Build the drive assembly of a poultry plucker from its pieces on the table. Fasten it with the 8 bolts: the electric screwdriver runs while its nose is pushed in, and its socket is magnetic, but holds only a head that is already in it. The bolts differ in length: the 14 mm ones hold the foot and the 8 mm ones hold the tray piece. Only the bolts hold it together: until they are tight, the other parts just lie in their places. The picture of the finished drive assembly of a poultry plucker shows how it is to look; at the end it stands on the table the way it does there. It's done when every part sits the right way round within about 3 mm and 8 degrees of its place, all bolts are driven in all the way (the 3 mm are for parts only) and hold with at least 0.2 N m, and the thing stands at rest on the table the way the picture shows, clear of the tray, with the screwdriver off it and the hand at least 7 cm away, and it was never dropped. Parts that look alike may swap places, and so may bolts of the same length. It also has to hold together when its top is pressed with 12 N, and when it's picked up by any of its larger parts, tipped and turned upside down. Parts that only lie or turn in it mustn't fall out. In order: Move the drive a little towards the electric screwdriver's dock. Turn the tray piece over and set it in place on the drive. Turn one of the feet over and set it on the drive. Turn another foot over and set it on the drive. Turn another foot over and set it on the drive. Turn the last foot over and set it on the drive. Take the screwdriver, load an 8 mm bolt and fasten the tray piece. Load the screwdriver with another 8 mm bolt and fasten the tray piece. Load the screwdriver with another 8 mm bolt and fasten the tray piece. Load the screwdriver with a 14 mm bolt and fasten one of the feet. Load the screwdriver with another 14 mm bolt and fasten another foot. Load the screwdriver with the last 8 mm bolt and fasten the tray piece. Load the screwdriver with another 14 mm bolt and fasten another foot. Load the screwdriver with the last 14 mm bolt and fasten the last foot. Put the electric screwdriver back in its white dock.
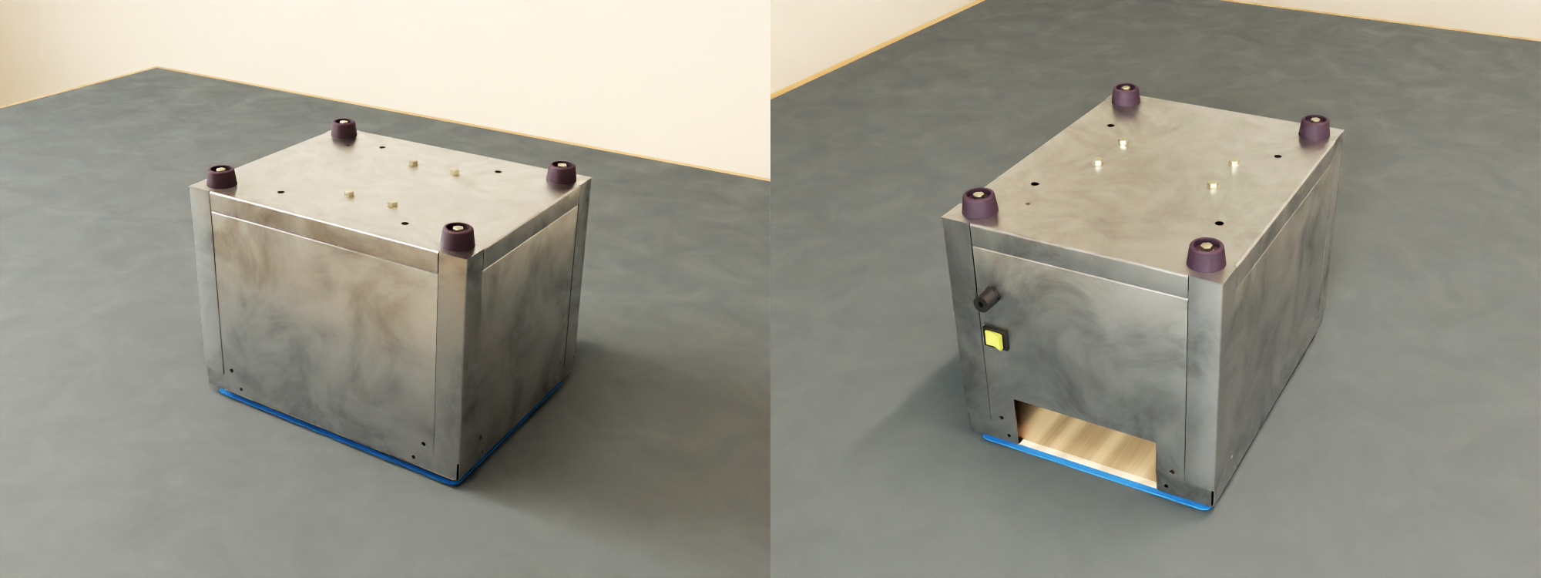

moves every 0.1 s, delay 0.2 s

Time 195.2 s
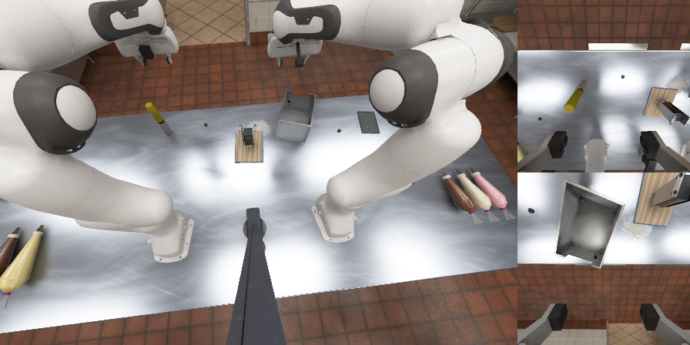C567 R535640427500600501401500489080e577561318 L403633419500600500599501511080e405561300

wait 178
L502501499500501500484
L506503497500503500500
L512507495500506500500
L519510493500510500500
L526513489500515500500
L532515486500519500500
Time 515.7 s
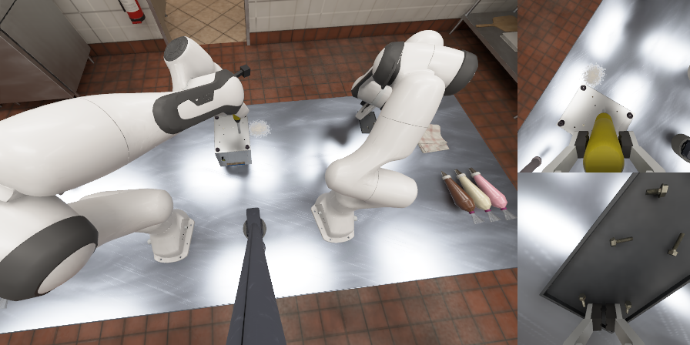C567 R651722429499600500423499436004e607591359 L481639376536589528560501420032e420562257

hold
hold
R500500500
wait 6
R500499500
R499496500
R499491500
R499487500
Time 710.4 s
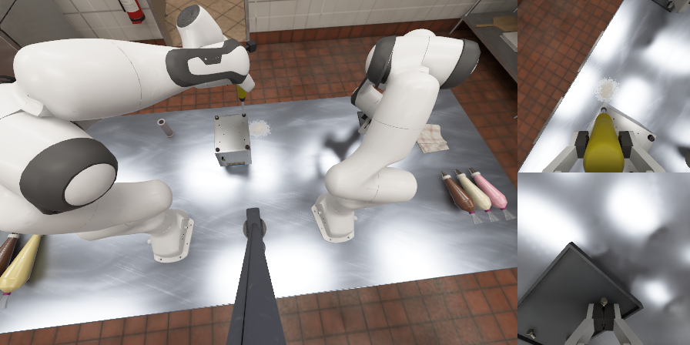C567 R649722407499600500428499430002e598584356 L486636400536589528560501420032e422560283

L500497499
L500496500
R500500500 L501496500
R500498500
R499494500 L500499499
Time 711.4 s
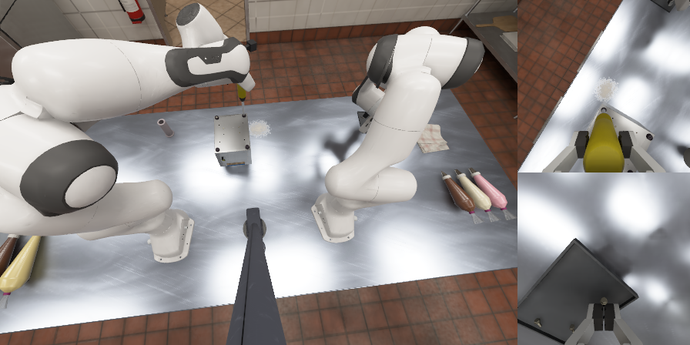C567 R648717407499600500428499430002e596580352 L486635400536589527559501420032e423560282

R500494499 L500501499
hold
L500499498
L501499499
L501500501
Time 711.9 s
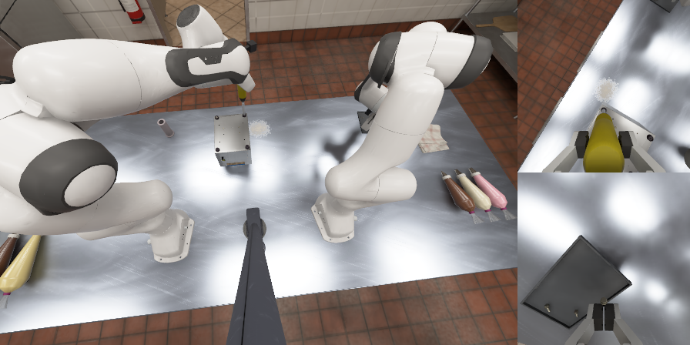C567 R649713407499600500428499430002e595578350 L486635400536589528559501420032e423560282

L501500502
L499500503
L499500502
L498500501
L497500500
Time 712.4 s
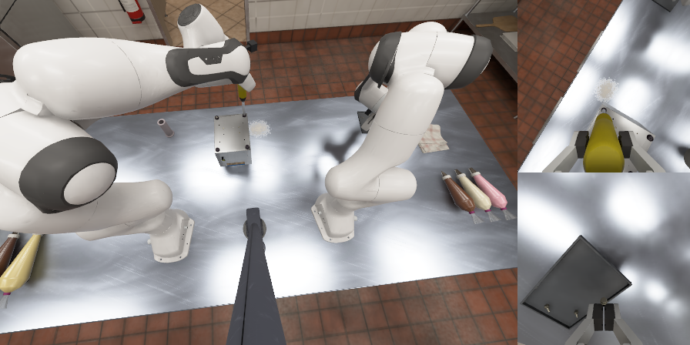C567 R649713407499600500428499430002e595578350 L486635400536589527559500420032e422560283

L498502499
L498502498
L500501497
L501501496
L503501498
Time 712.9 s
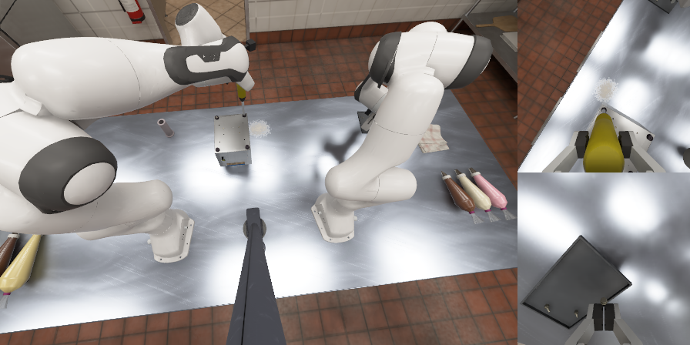C567 R649713407499600500428499430002e595578350 L486635400537589527559500420032e422560282

hold
L502501501
L501501502
L500501503
L498500503
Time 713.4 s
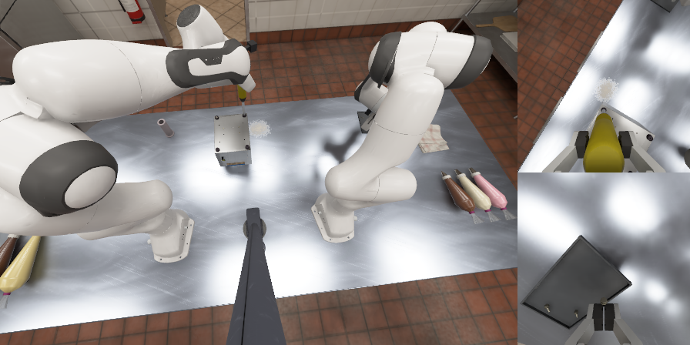C567 R649713407499600500428499430002e595578350 L487635400536589528559501420032e423560282

L498500501
L499500498
L500501498
L500502499
L500503500
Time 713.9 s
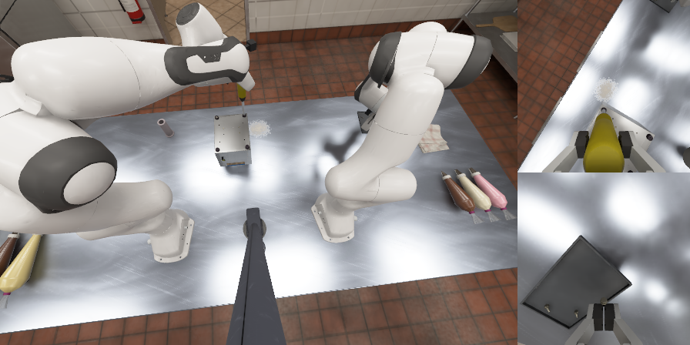C567 R649713407499600500428499430002e595578350 L486635400537589527559500420032e422560282

L500505500
L500505500
L499505500
L499505500
L500505500
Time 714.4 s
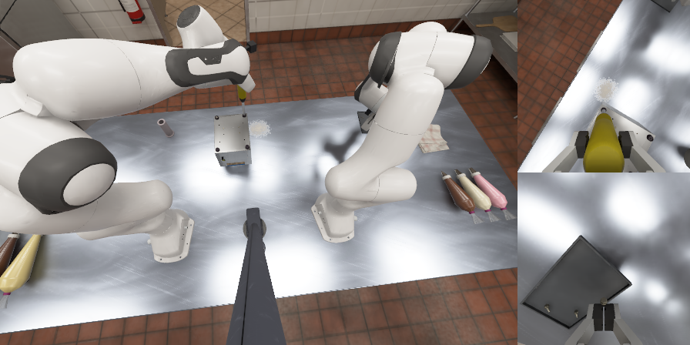C567 R649713407499600500428499430002e595578350 L486636400537589527559500420032e422560283

hold
hold
hold
L499504500
hold
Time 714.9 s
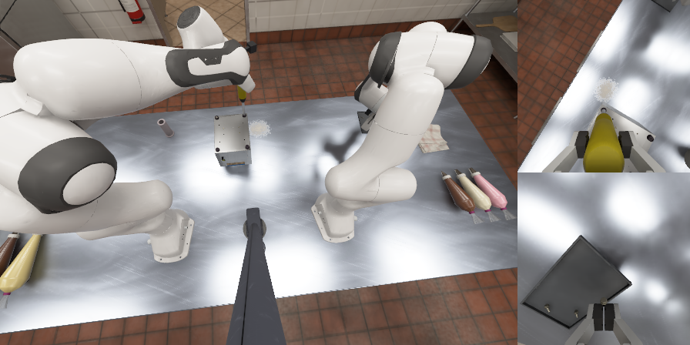C567 R649713407499600500428499430002e595578350 L486636400537589527559500420032e422560283

L499504500
hold
hold
L500504500
hold
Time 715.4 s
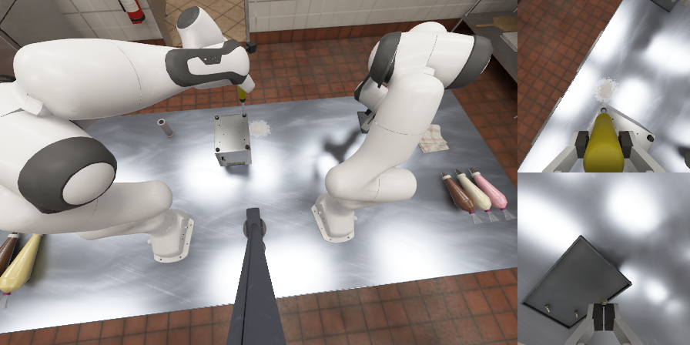C567 R649713407499600500428499430002e595578350 L486636400537589527559500420032e422560283

hold
hold
hold
hold
hold
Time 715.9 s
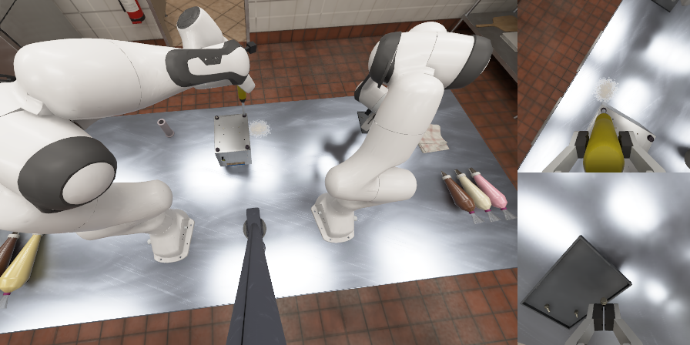C567 R649713407499600500428499430002e595578350 L486636400537589527559500420032e422560283

hold
hold
hold
hold
hold
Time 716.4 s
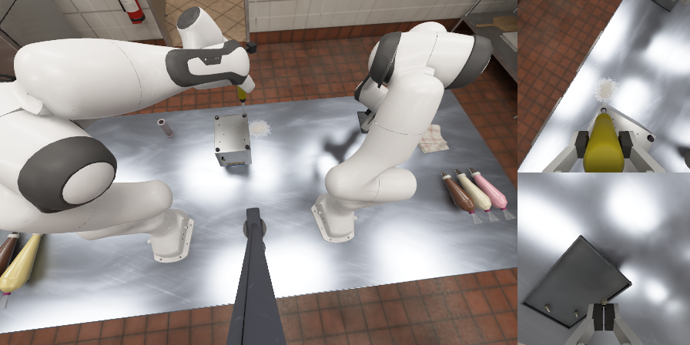C567 R649713407499600500428499430002e595578350 L486636400537589527559500420032e422560283

hold
L500504500
L500505500
L499505500
L499505500
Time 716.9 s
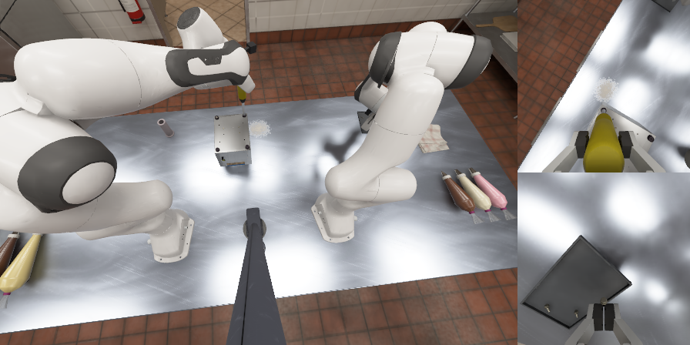C567 R649713407499600500428499430002e595578350 L486637400537589527559500420032e422560283

L499505500
hold
hold
hold
hold
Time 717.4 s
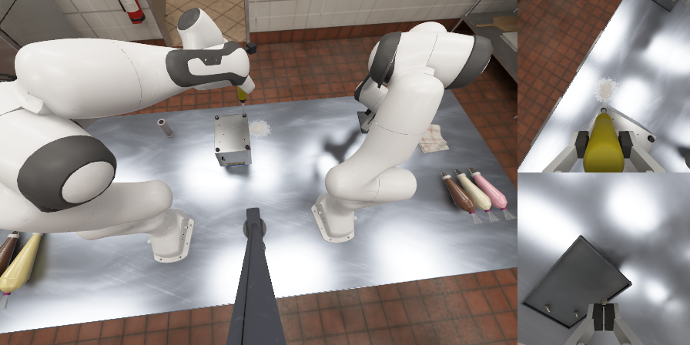C567 R649713407499600500428499430002e595578350 L486637400537589527559500420032e422560284

hold
hold
hold
hold
hold
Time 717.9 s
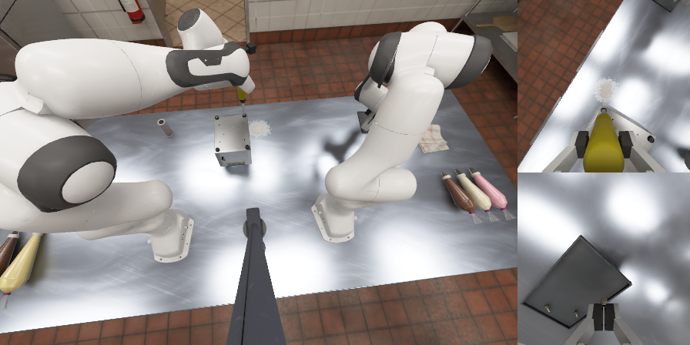C567 R649713407499600500428499430002e595578350 L486637400537589528560500420032e422560283

hold
hold
hold
hold
hold
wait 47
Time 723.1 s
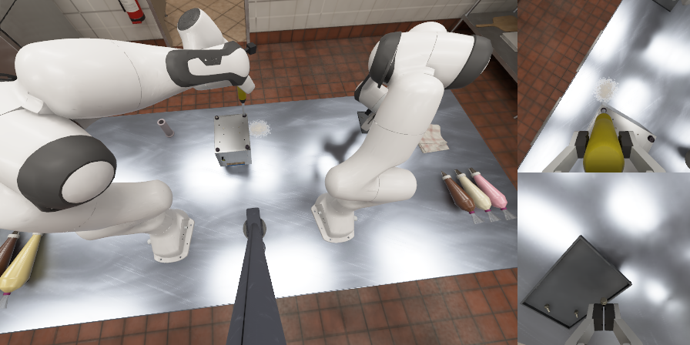C567 R649713407499600500428499430002e595578350 L486637400537589527559500420032e422560284

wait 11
R499499500500501500500
R494498500500503502500 L500503500
R487496500500507504500 L500501500
R477493499500513507500 L500499500
R466490499499518509500 L500495501
R455488500498523512500 L501490501500499501500
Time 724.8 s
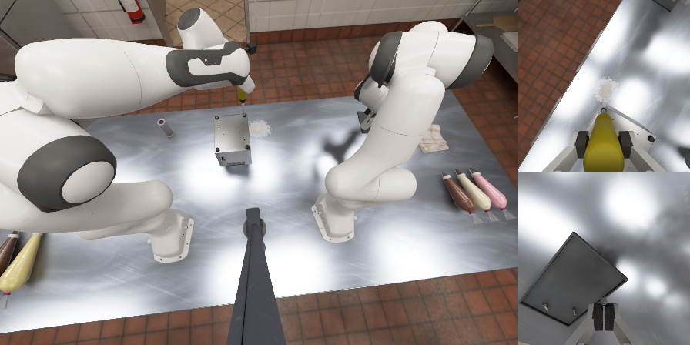C567 R645712407495600500423497436002e594576348 L486637400537589527559500420032e422560283

R447486500497526515500 L505485503500498501500
R443482500496528517500 L512479505500496500500
R443482499495528517500 L520478508500494500500e502501507
R445483498493528517500 L527478511501492500500
R447484497491527518500 L533480512501491500500
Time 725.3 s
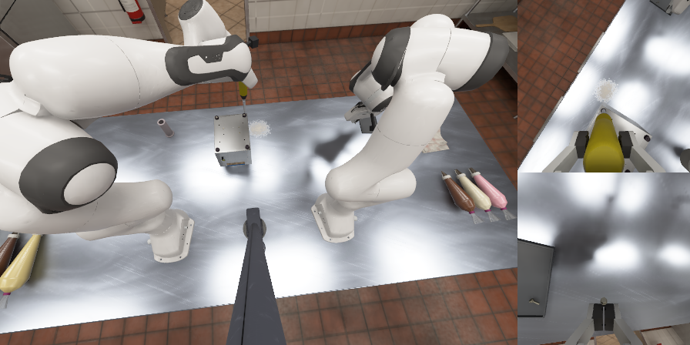C567 R619705407472596504406473478002e590569338 L490630402535589528563500422032e423560284

R447484497489526518500 L536480511500491499500
R447484497488526518500 L536481510500491499500
R444484497487525519500 L531486509501493499500
R444483497485524519500 L525493508501495499500
R445482498484523519500 L518499505500497499500
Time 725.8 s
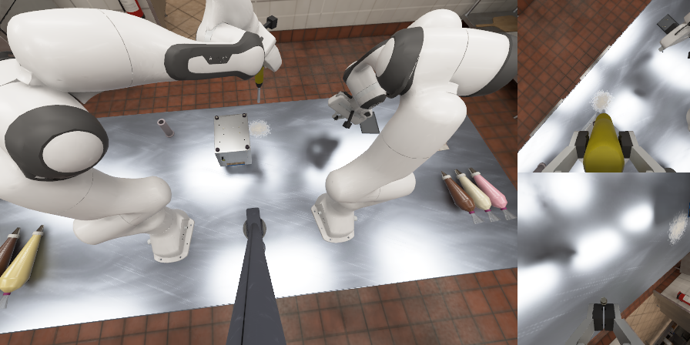C567 R591696405446584508421447531002e587564329 L507620407529589534575501434032e414562303

R446482499483522519500 L511502503500498499500
R445481499481520519500 L505502501
R445481499480519519500 L501502500
R444480500480518520500 L500501500
R444481499479516520500
